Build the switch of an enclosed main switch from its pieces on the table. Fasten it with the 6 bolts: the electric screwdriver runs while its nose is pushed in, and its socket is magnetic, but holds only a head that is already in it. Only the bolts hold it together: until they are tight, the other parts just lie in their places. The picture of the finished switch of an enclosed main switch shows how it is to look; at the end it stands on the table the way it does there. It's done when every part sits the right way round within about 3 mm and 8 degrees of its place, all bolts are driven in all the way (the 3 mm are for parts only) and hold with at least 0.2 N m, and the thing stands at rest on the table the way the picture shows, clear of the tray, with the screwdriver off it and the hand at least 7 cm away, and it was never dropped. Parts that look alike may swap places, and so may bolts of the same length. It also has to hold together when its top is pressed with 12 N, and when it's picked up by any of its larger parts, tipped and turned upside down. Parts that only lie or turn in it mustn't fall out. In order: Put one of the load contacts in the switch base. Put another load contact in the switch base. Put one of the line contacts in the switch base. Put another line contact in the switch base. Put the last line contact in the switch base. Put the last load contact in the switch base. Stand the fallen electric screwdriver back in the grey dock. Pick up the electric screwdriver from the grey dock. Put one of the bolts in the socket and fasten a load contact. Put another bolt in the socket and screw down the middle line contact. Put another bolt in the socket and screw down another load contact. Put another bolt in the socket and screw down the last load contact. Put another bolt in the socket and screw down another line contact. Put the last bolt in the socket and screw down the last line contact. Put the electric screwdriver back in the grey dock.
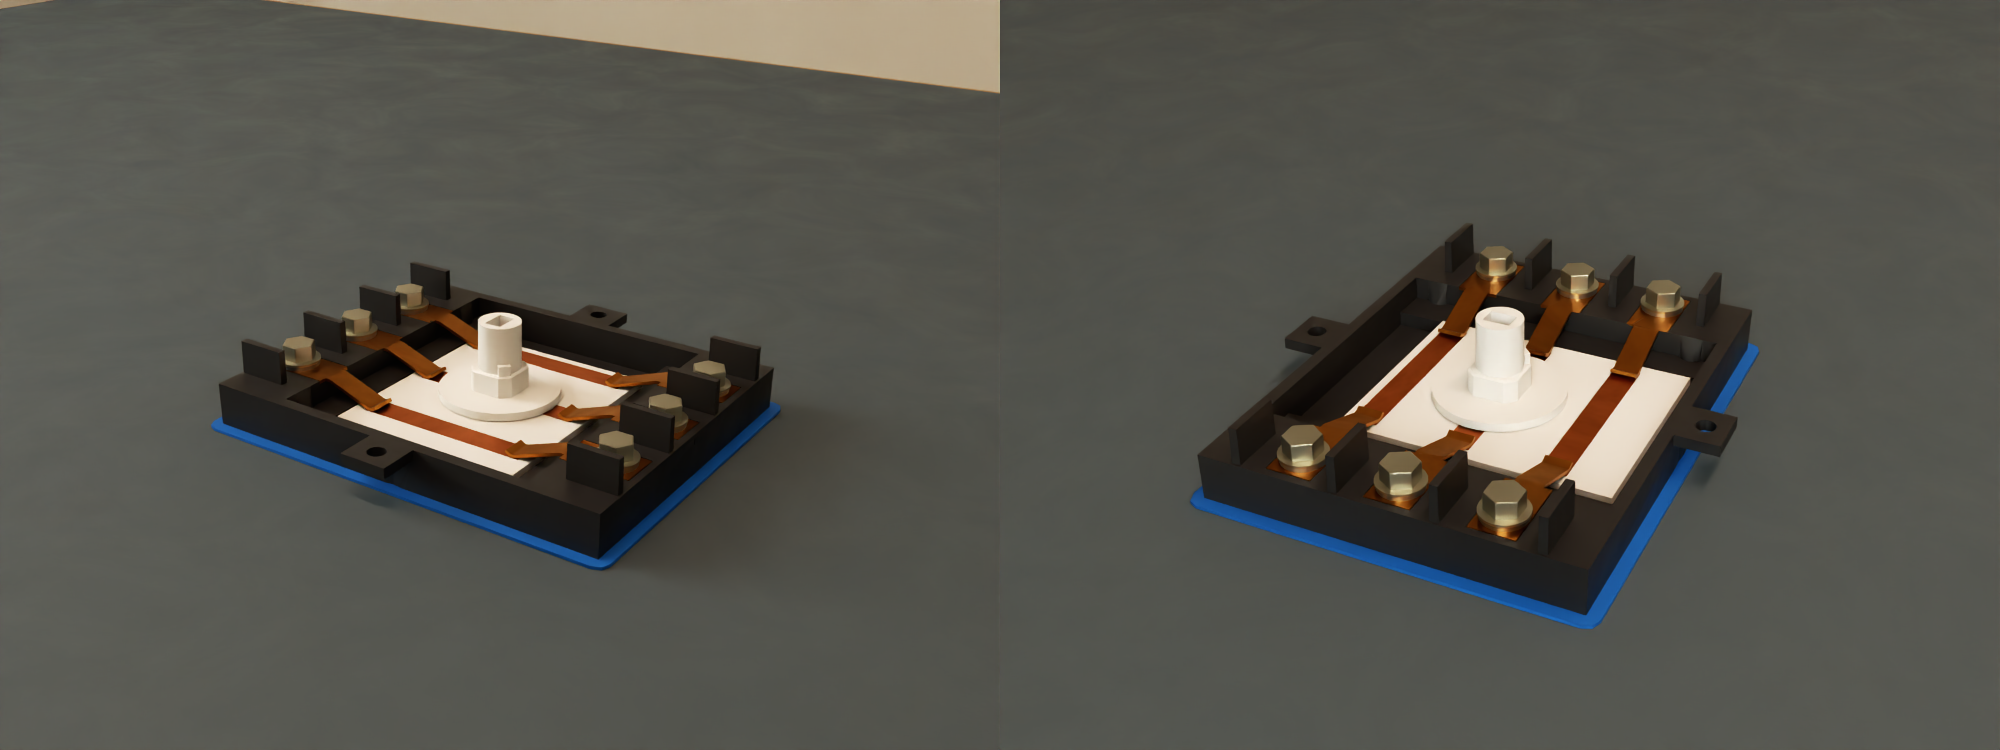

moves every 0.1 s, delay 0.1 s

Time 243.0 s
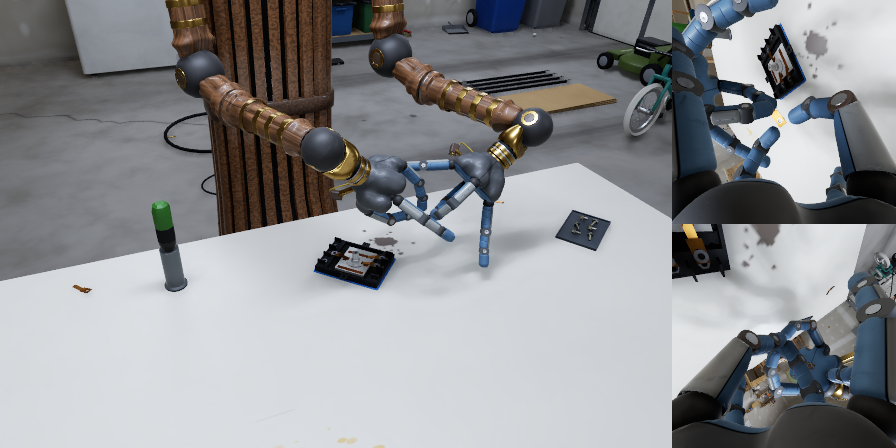C534 R547651492572564527557423528000t500491678i616500677m500507677r384500677e425595548 L556654491428564473512550586023t500522663i643500661m500479663r356500659e537595585

R488501499495499506500 L521488513510492496500
R478503498491499510500 L522493516516487494500t500501500m500498500
R468505497487498514500 L521497517520483491500t500501500
R461507495484497518500 L520499517522480489500t500501500
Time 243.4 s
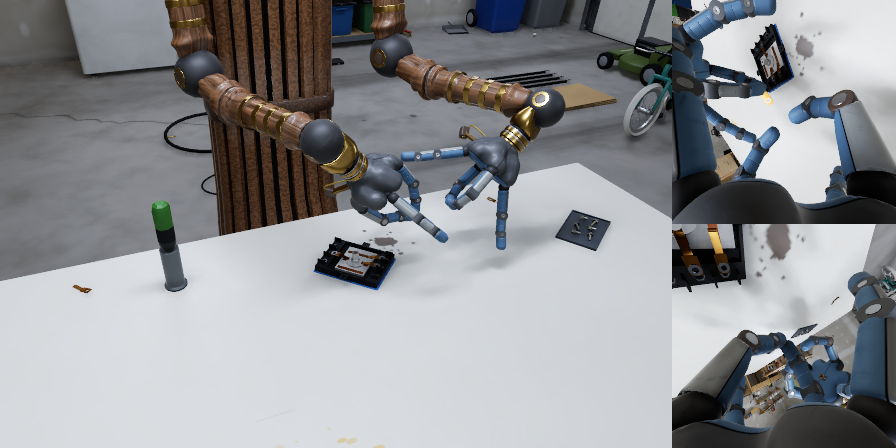C534 R540652491564574522565433536000t500491678i616500677m500507677r384500677e422596552 L567650496437574476500532595026t500523663i644500659m500477663r356500659e537595587

R458508494483496520500 L520500518522478489500t500501500
R458508493483496521500 L521500518520477488500t500502500m500499500
R459509494483496522500 L522500518518476487500i503500497m500498500
R459509495484496522500 L521500518517475487500
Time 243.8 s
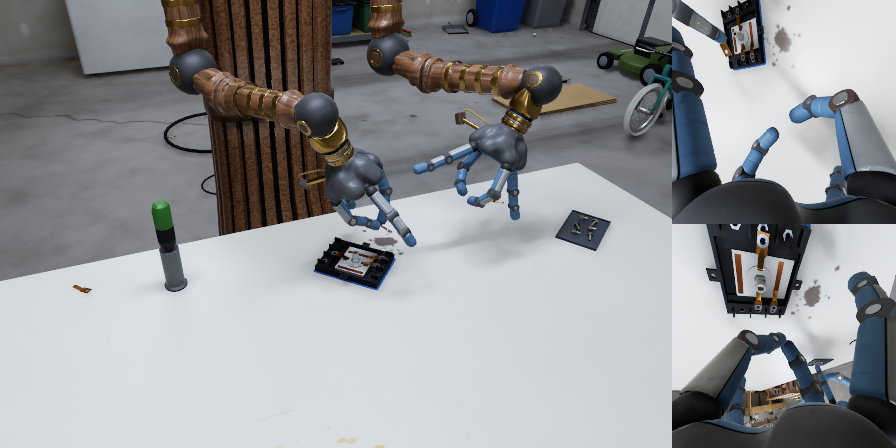C534 R520657487538592503577466554000t500491678i616500677m500507677r384500677e418596558 L578651504459590484469503595028t500524663i644500659m500476663r356500659e535596592

R459509496485496523500 L521500518515474486500t500501500
R461508496485496523500 L520500518513474485500t500501500m500499500
R460508495485495523500 L519500518511475485500t500501500m500499500
R459508496486495524500m500492496 L517500516509477486500t500501500
